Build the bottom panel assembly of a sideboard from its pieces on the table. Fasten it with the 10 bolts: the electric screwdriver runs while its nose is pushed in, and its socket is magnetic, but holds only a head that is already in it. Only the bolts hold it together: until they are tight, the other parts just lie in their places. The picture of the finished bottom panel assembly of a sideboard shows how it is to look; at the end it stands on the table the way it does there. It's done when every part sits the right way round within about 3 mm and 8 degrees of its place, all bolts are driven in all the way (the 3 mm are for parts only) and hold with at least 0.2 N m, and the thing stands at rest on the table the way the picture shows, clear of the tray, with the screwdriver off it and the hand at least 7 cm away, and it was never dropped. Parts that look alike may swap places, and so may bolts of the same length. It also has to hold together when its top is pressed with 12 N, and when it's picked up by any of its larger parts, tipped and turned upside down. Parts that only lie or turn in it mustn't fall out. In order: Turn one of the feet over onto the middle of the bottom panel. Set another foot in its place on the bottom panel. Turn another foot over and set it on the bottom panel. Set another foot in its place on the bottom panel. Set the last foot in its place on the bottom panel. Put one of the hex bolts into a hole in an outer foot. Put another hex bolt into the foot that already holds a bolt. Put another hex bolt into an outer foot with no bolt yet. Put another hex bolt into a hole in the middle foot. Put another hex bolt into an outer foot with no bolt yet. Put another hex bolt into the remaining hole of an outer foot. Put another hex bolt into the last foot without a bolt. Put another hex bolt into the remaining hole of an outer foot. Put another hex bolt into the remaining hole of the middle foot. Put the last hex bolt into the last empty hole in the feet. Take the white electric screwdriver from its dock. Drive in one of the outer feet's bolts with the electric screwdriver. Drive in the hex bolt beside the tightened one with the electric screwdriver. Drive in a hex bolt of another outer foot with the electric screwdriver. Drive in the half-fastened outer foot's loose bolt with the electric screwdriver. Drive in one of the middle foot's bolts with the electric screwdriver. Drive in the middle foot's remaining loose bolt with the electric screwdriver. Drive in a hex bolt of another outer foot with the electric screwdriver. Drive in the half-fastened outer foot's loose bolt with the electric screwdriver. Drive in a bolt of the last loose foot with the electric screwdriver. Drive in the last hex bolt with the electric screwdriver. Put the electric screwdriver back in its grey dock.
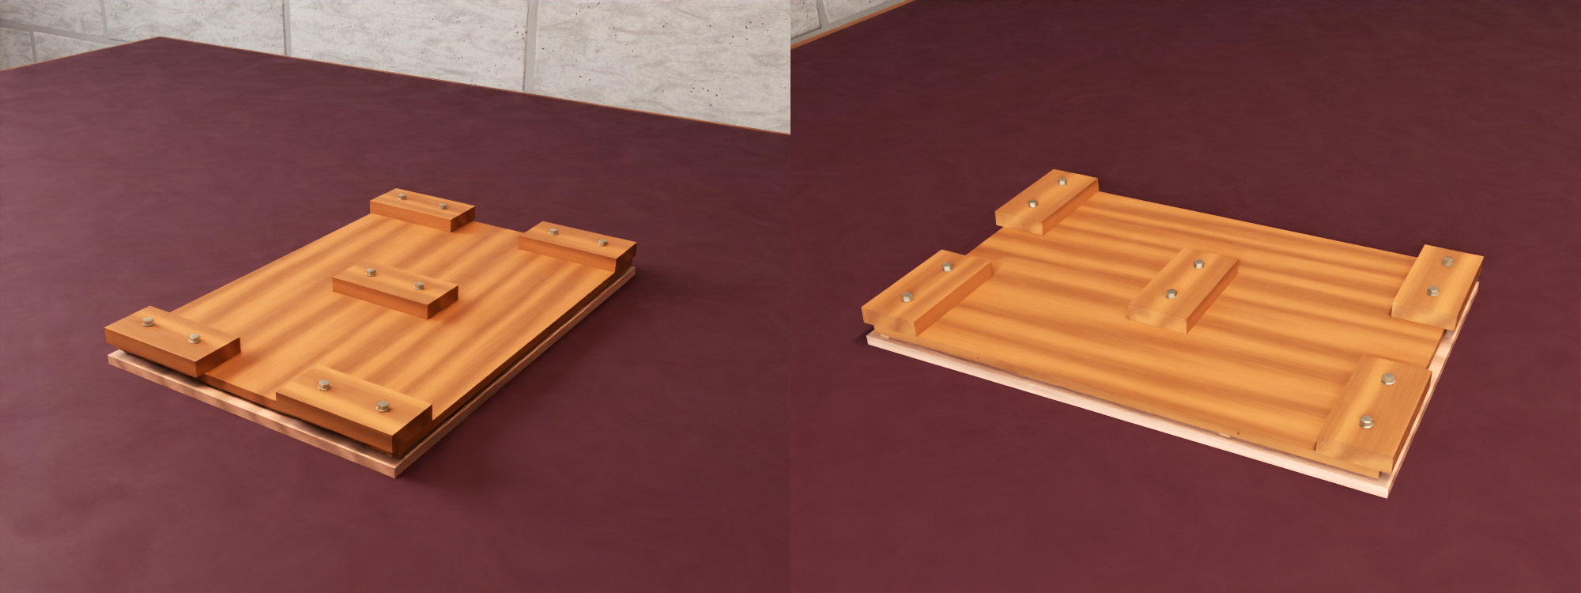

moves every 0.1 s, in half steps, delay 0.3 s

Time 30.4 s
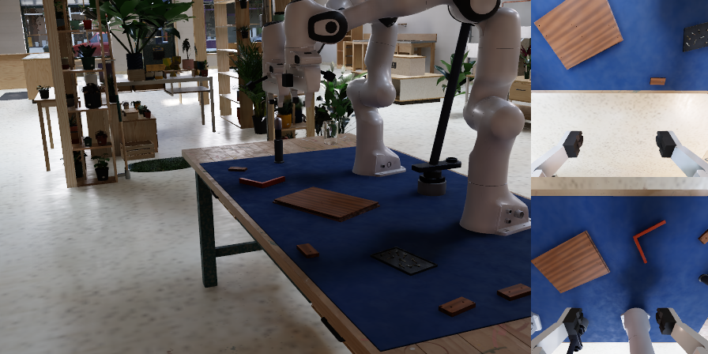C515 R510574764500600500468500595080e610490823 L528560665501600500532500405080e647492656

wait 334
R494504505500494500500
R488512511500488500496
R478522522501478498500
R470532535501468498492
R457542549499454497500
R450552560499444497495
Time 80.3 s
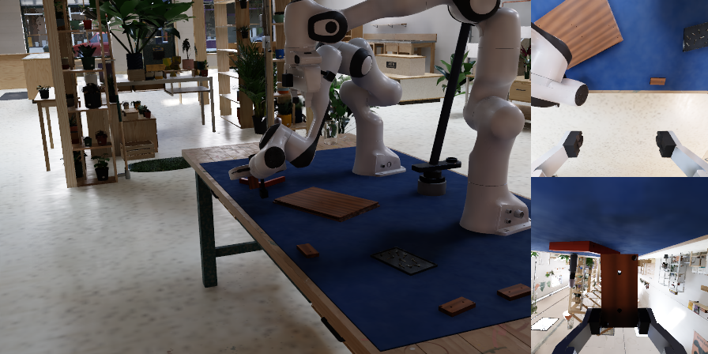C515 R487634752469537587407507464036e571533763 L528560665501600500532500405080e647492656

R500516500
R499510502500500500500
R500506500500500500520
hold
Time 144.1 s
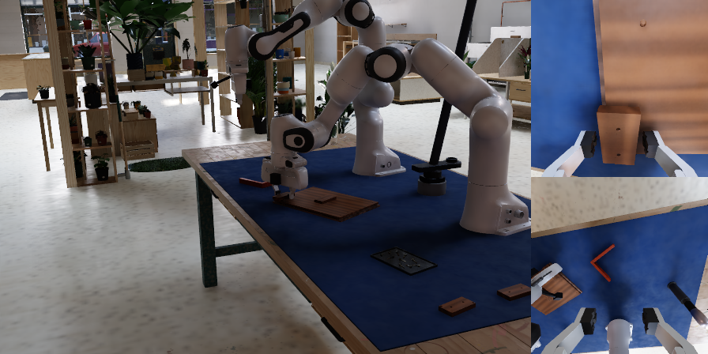C515 R474576804500600500484500599050e589493822 L515651730500600499570500428050e600533684

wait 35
L500500500501500498500
L500500500499500497500
L498500499497500497500
L500500500495500496500
L500500500495500496500
L500500500497500495500
hold
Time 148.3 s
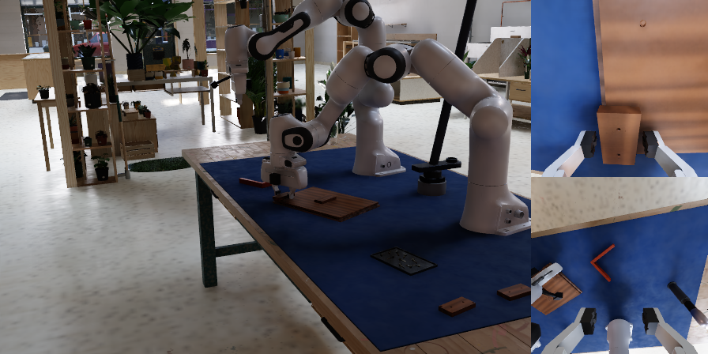C515 R474576804500600500484500599050e589493822 L515651730502600498570497428050e600534684

hold
L501500503498500499500
L502500501498500499494
hold
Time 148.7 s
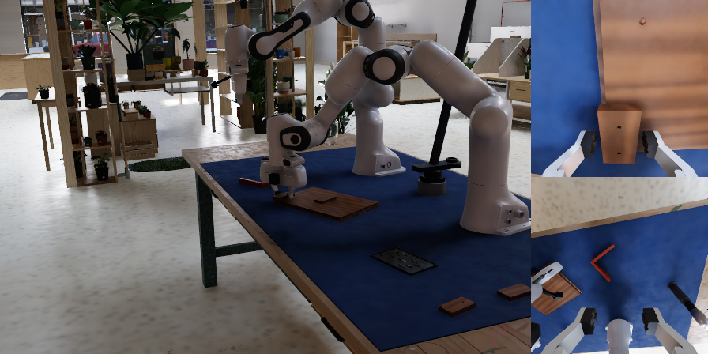C515 R474576804500600500484500599050e589493822 L515651730504600496570494429050e600535685

hold
L498500499500500500494
hold
L500500500500500500494
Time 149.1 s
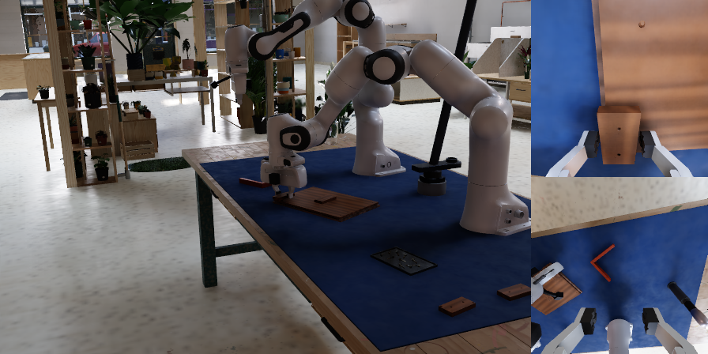C515 R474576804500600500484500599050e589493822 L515651730505600495570494429044e600535685

hold
hold
hold
L500500500500500500494
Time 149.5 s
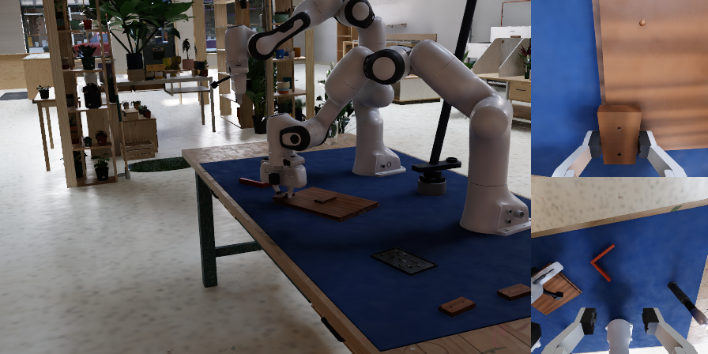C515 R474576804500600500484500599050e589493822 L515651730505600496570494429036e600535685

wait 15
L500496500
L500492500
L500484500500504500500
L500480500500510500500
L501476498502520501500
L503476499503530499500
L503482497503542499500
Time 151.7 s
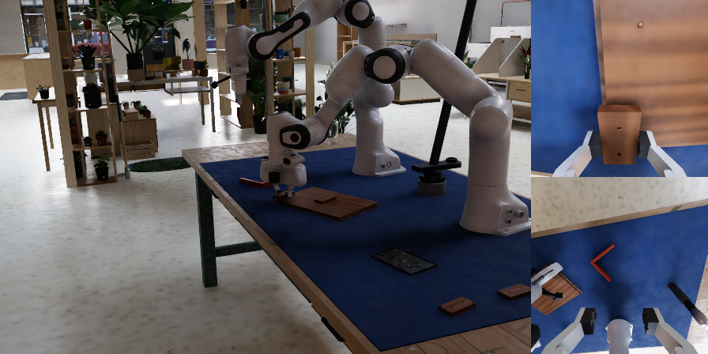C515 R474576804500600500484500599050e589493822 L515650730505600495569494428036e600534685

L506490495503552497500
L504494493503558499500
L504494495503560499500
L506496495503560499500
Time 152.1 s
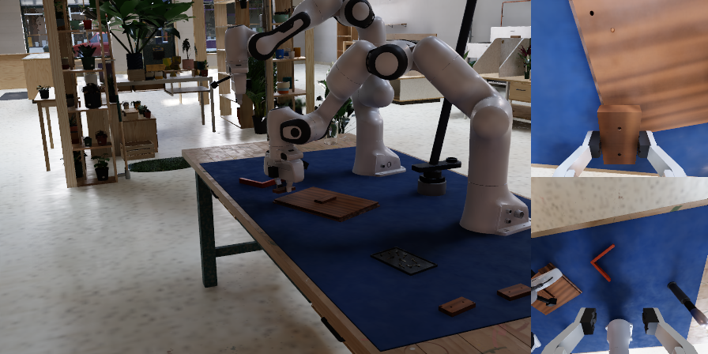C515 R474576804500600500484500599050e589493822 L516645730504600496552495414036e601531682

L504498493503560497500
L504498495503560497500
L504496495503562499500
L506496495503562499500
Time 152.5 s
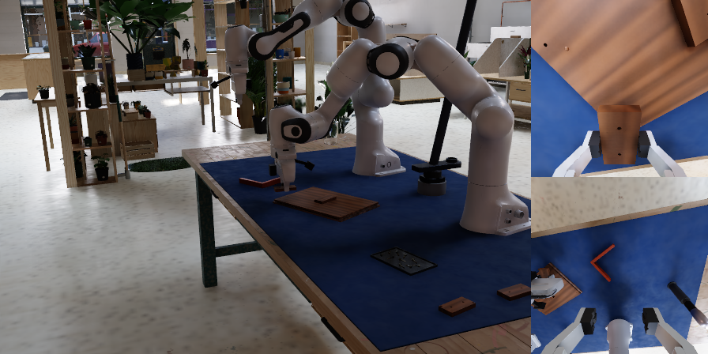C515 R474576804500600500484500599050e589493822 L517644729503600496509496401036e600529678

L506496495503560499500
L506498495503560499500
L504498493503562499500
L504498493503562499500
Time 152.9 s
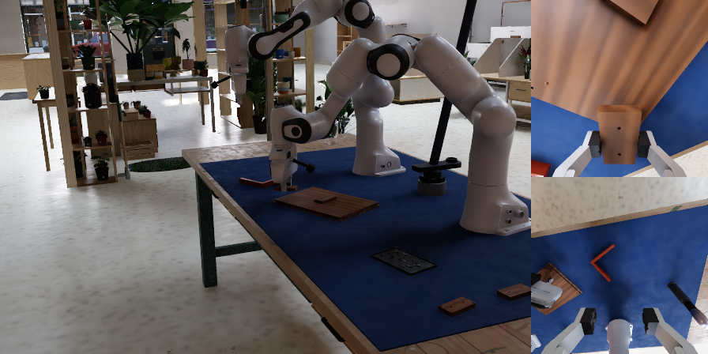C515 R474576804500600500484500599050e589493822 L518643728503600497464498407036e600528674

L506498495503560499500
L506498495502560501500
L504496493502562501500
L504496493503562499500
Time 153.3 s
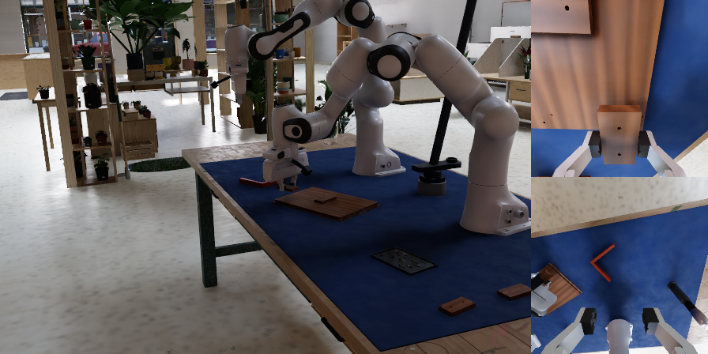C515 R474576804500600500484500599050e589493822 L519643726502600498426500433036e599528670

L506498494503562499500
L506498495502560501500
L506496495502560501500
L506496495500562500500
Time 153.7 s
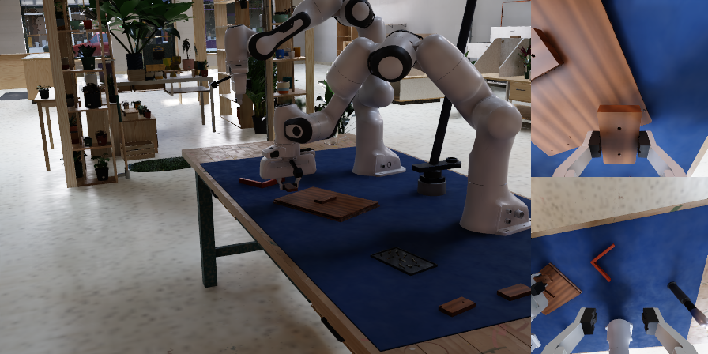C515 R474576804500600500484500599050e589493822 L520642725501600498404501473036e598527666

L506498494501562498500
L506498495503560499500
L502498494502558501500
L503498497502552501500
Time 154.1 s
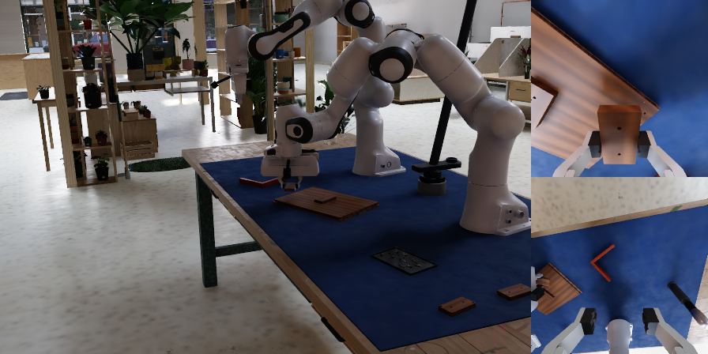C515 R474576804500600500484500599050e589493822 L521641724500600499402501519036e598527662

L505498497500542500500
L503500497500530500500
L503500499500520500500
L501500498500510500500
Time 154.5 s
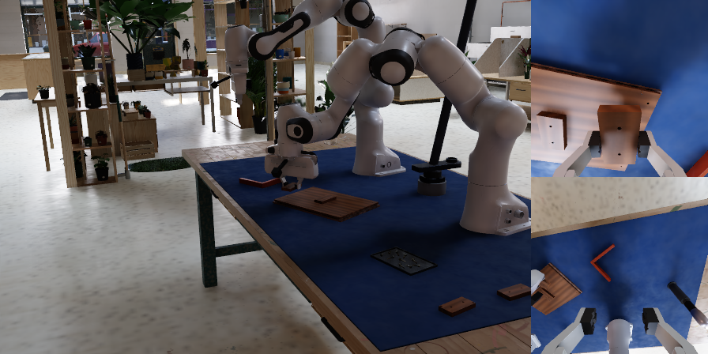C515 R474576804500600500484500599050e589493822 L522641724500600500419500559036e597527658

hold
hold
L500500500500500500500
hold
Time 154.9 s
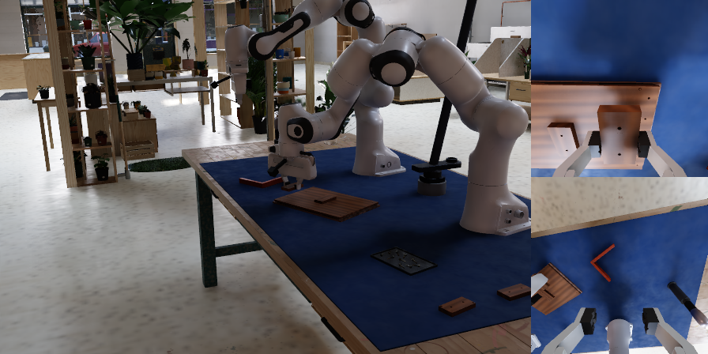C515 R474576804500600500484500599050e589493822 L522641723500600500430500571036e597527657

hold
hold
hold
hold
hold
L500500500500502500500
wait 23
L494502505
L489506509
L481512519
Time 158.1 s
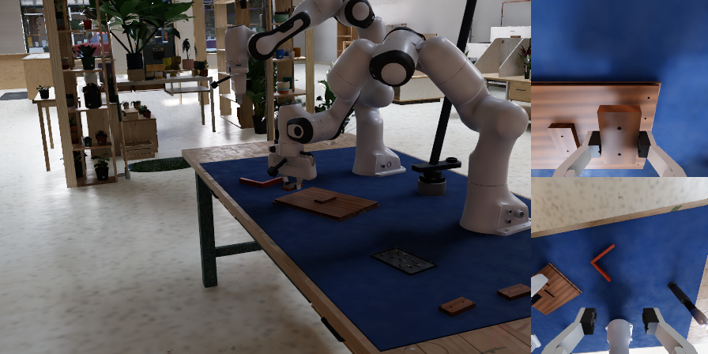C515 R474576804500600500484500599050e589493822 L522641723500600500431500572036e597527656

L470518528
L468524530497500501500
L474528523
L484528516
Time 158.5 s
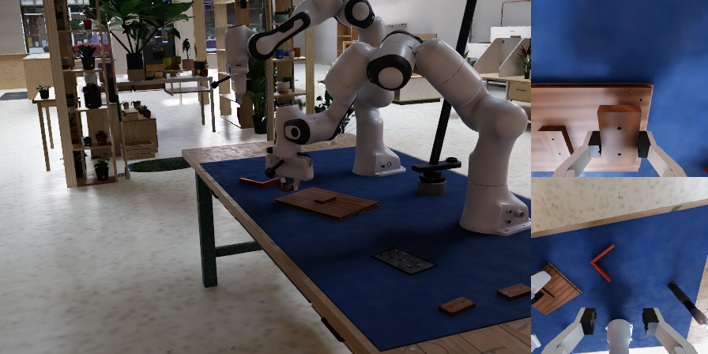C515 R474576804500600500484500599050e589493822 L519642726500600500431500572036e596530658

L494526506
L499520502
L498512499
L500508500
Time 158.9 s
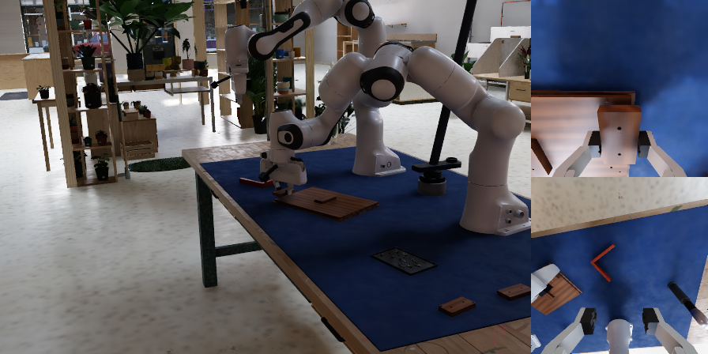C515 R474576804500600500484500599050e589493822 L514648730500600499431501572036e592537663

L500506500
hold
hold
hold
